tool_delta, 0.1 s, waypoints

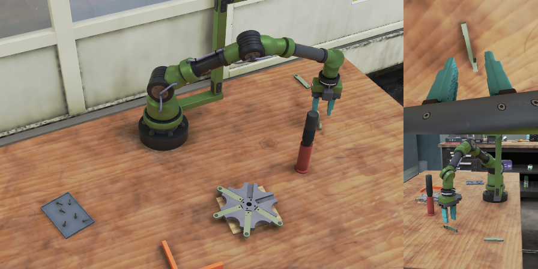R 447 1229 1470, 0 100 0, 100 0 -9, 40. Camera 1290, 2 68 74, 100 -3 0

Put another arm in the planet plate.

R500500505500500500500
